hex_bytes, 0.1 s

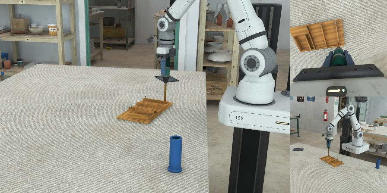R 102 403 1708, 0 100 1, 47 -1 88, 35. Base. Camera 1335, 0 30 95, 100 -1 0

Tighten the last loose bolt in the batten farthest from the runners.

8018017F68027FE7C8FFF800800800
